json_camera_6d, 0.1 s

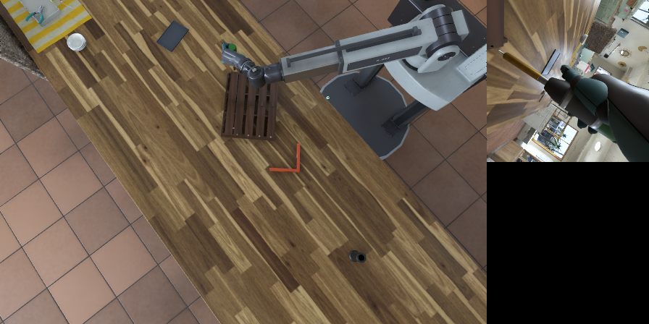R -48 -504 1382, 4 -89 45, -99 3 13, 0, tips 65 96 78, 21 43 87, 5 34 82, -11 34 77, -28 41 73. Base. Camera 1434, -2 -21 -98
{"arm": {"position": [-0.048, -0.504, 1.382], "rotation": [0.131, 0.452, 0.883, -0.991, 0.028, 0.133], "gripper": 0.000, "thumb": [0.065, 0.096, 0.078], "index": [0.021, 0.043, 0.087], "middle": [0.005, 0.034, 0.082], "ring": [-0.011, 0.034, 0.077], "little": [-0.028, 0.041, 0.073]}, "base": [0.000, 0.000, 0.000]}

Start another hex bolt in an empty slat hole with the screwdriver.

{"arm": {"position": [-0.048, -0.503, 1.388], "rotation": [0.130, 0.455, 0.881, -0.991, 0.030, 0.131], "gripper": 0.000, "thumb": [0.065, 0.095, 0.079], "index": [0.021, 0.040, 0.081], "middle": [0.005, 0.034, 0.074], "ring": [-0.011, 0.034, 0.072], "little": [-0.027, 0.041, 0.072]}, "base": [0.000, 0.000, 0.000]}
